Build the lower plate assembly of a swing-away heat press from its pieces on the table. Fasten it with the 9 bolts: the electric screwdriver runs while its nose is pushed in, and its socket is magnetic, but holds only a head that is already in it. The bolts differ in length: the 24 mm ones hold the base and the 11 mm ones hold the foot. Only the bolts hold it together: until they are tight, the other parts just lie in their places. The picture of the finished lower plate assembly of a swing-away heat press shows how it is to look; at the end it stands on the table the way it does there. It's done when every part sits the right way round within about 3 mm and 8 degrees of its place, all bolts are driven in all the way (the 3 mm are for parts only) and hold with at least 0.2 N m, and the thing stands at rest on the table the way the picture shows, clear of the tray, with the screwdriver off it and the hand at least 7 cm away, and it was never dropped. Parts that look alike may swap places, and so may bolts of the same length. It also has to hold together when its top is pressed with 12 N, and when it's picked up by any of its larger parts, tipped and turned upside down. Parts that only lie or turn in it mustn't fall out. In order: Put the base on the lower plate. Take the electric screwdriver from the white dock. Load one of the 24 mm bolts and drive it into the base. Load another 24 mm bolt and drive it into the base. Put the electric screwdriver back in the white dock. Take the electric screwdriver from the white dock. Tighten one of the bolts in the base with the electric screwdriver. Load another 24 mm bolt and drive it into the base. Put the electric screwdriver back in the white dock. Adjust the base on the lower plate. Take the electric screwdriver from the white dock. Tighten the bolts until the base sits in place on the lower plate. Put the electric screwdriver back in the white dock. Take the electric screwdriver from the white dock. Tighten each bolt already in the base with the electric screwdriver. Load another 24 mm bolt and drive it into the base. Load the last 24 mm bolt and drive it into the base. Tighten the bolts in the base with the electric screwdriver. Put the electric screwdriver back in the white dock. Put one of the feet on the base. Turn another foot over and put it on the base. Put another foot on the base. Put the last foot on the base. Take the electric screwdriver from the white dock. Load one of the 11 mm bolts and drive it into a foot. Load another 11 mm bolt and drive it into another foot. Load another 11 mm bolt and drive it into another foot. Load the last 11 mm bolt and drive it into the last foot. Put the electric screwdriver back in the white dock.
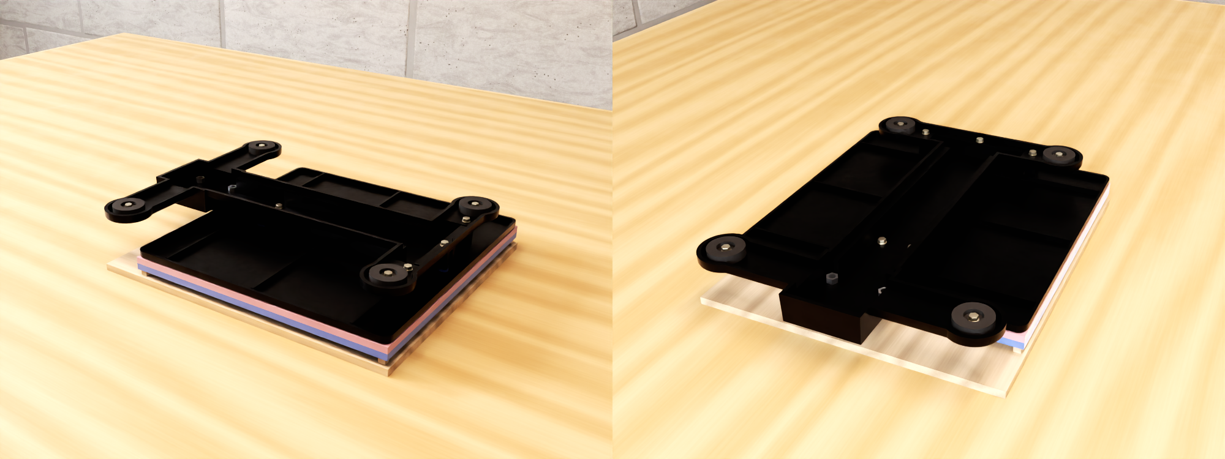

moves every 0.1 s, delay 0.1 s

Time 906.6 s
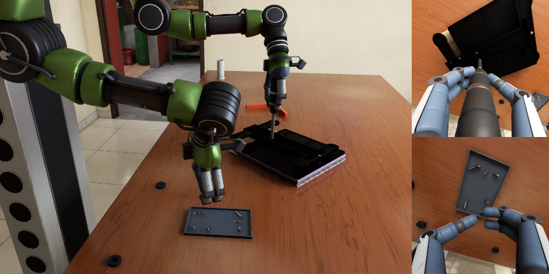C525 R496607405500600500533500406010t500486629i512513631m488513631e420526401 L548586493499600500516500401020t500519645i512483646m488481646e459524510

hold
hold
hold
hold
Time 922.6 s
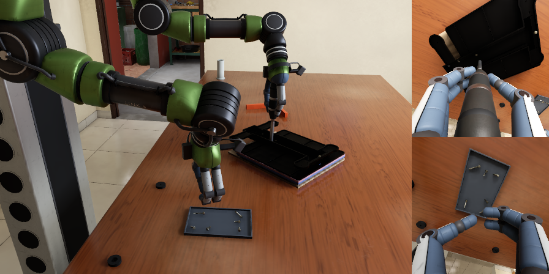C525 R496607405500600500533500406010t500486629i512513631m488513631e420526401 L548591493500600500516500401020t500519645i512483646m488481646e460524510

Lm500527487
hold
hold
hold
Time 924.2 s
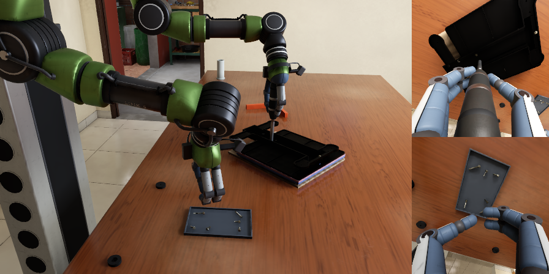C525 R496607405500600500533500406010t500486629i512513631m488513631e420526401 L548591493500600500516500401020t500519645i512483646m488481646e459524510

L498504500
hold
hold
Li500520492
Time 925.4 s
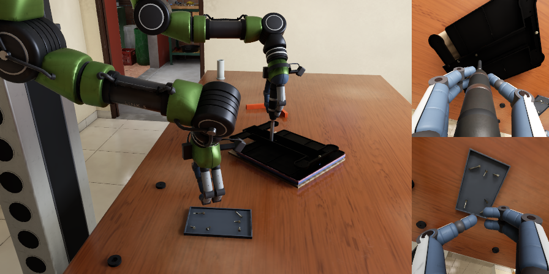C525 R496607405500600500533500406010t500486629i512513631m488513631e420526401 L548592493500600500516500401020t500519645i512483646m488481646e460524510

hold
hold
hold
L498502500
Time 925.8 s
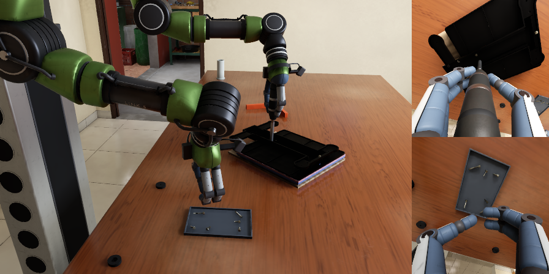C525 R496607405500600500533500406010t500486629i512513631m488513631e420526401 L548592493500600500516500401020t500519645i512483646m488481646e460524510

L498500500
L498496500
L499491500
L499484501
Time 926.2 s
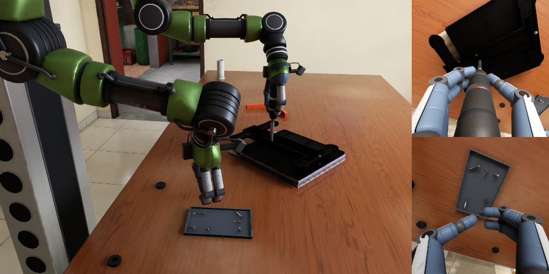C525 R496607405500600500533500406010t500486629i512513631m488513631e420527401 L548591493500600500516500401020t500519645i512483646m488481646e459524510

L499476501
L499473500
L498477500
L499484500
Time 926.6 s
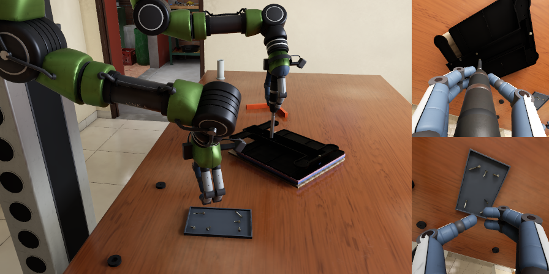C525 R496607405500600500533500406010t500486629i512513631m488513631e420526401 L548584493500600500516500401020t500519645i512483646m488481646e459524510

hold
hold
hold
hold
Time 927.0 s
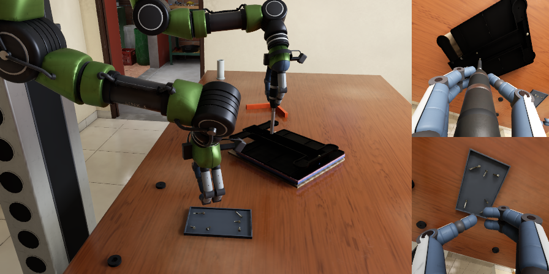C525 R496607405500600500533500406010t500486629i512513631m488513631e420526401 L548582494500600500516500401020t500519645i512483646m488481646e459524510

hold
hold
hold
hold
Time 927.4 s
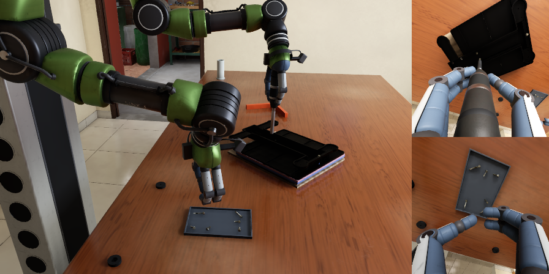C525 R496607405500600500533500406010t500486629i512513631m488513631e420526401 L548582494500600500516500401020t500519645i512483646m488481646e459524510

hold
hold
hold
hold
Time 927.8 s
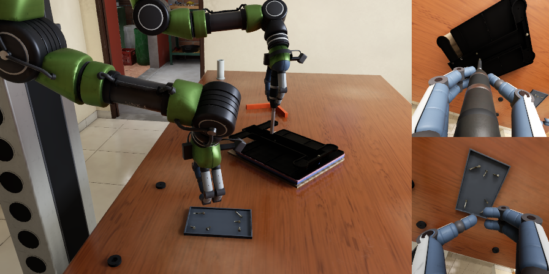C525 R496607405500600500533500406010t500486629i512513631m488513631e420526401 L548582494500600500516500401020t500519645i512483646m488481646e459524510

hold
hold
hold
hold
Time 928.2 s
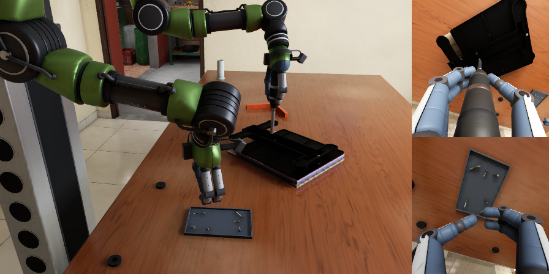C525 R496607405500600500533500406010t500486629i512513631m488513631e420526401 L548582494500600500516500401020t500519645i512483646m488481646e459524510

hold
hold
hold
hold
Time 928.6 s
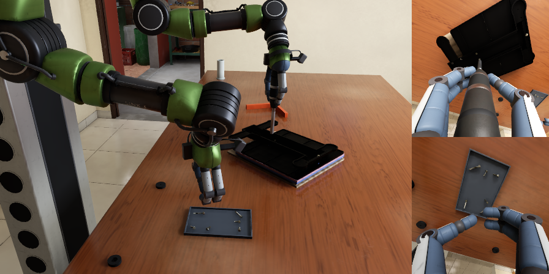C525 R496607405500600500533500406010t500486629i512513631m488513631e420526401 L548582494500600500516500401020t500519645i512483646m488481646e459524510

hold
hold
hold
hold
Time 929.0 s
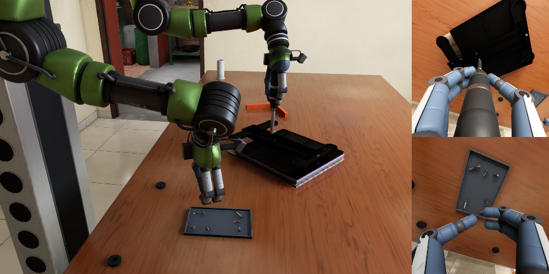C525 R496607405500600500533500406010t500486629i512513631m488513631e420526401 L548582494500600500516500401020t500519645i512483646m488481646e459524510

hold
hold
hold
hold
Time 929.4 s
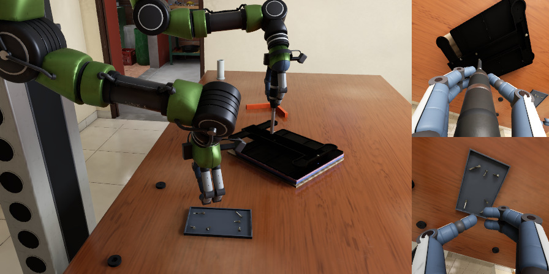C525 R496607405500600500533500406010t500486629i512513631m488513631e420526401 L548582494500600500516500401020t500519645i512483646m488481646e459524510

hold
hold
hold
hold
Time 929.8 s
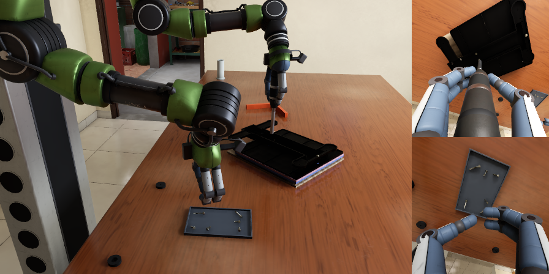C525 R496607405500600500533500406010t500486629i512513631m488513631e420526401 L548582494500600500516500401020t500519645i512483646m488481646e459524510

hold
hold
hold
hold
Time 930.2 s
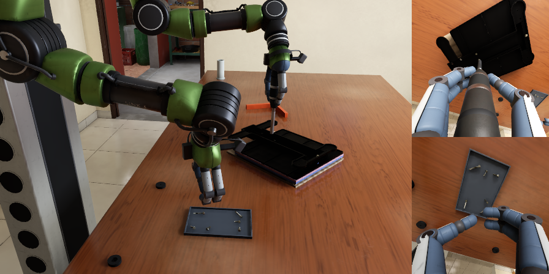C525 R496607405500600500533500406010t500486629i512513631m488513631e420526401 L548582494500600500516500401020t500519645i512483646m488481646e459524510

hold
hold
hold
hold
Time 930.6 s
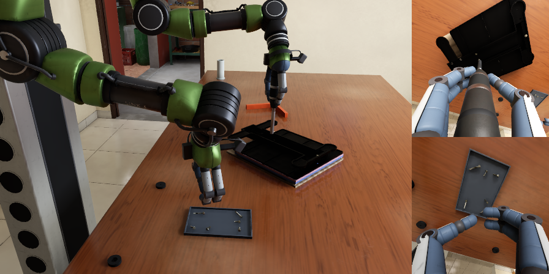C525 R496607405500600500533500406010t500486629i512513631m488513631e420526401 L548582494500600500516500401020t500519645i512483646m488481646e459524510

hold
hold
hold
hold
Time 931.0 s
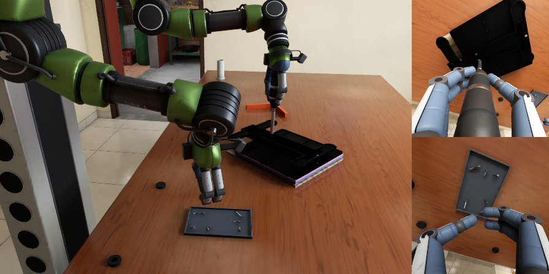C525 R496607405500600500533500406010t500486629i512513631m488513631e420526401 L548582494500600500516500401020t500519645i512483646m488481646e459524510

hold
hold
hold
hold
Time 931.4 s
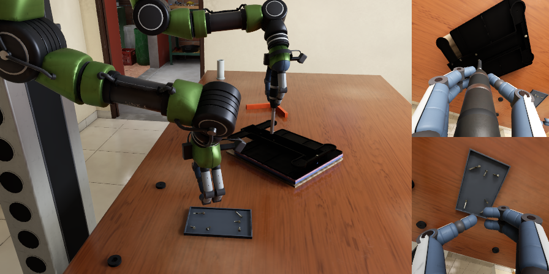C525 R496607405500600500533500406010t500486629i512513631m488513631e420526401 L548582494500600500516500401020t500519645i512483646m488481646e459524510

hold
hold
hold
hold
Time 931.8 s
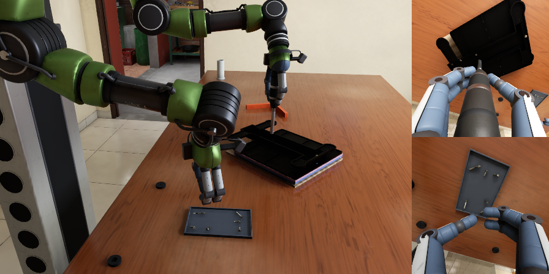C525 R496607405500600500533500406010t500486629i512513631m488513631e420526401 L548582494500600500516500401020t500519645i512483646m488481646e459524510

hold
hold
hold
hold
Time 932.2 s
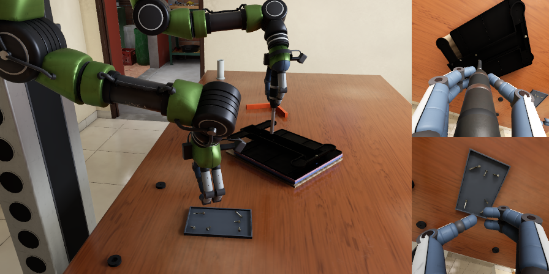C525 R496607405500600500533500406010t500486629i512513631m488513631e420526401 L548582494500600500516500401020t500519645i512483646m488481646e459524510

hold
hold
Li500521491
hold
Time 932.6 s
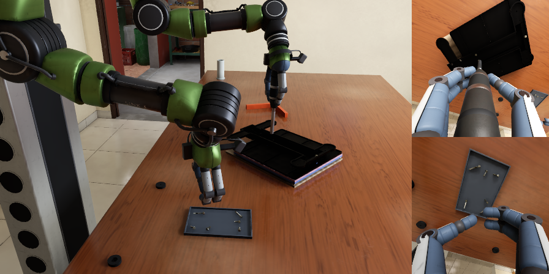C525 R496607405500600500533500406010t500486629i512513631m488513631e420526401 L548582494500600500516500401020t500519645i512483646m488481646e459524510

hold
hold
hold
hold
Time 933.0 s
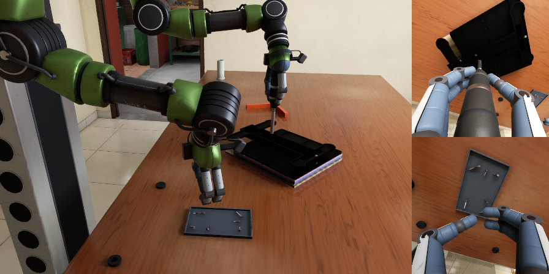C525 R496607405500600500533500406010t500486629i512513631m488513631e420526401 L548582494500600500516500401020t500519645i512483646m488481646e459524510

hold
hold
hold
hold
